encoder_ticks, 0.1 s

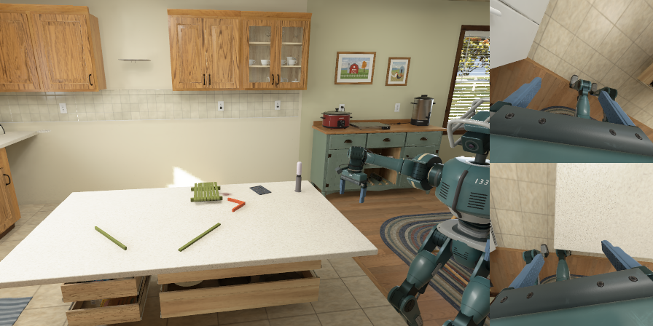R joints 102 62 -83 104 -80 106 -136, 433 -310 1011, 0 0 -100, 0 -100 0, 110. L joints 110 62 -94 104 -77 101 -138, 430 309 1008, -1 0 -100, -1 -100 0, 110. Torso joints 324. Base. Camera 1509 620 1568, -46 -84 -29, -88 48 0
3203,2755,1109,3229,1134,3250,495,110,3300,2756,983,3230,1170,3200,479,110,324,0,0,2048

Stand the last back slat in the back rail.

3203,2755,1109,3229,1134,3251,495,110,3300,2756,983,3231,1169,3200,480,110,324,28,34,1986
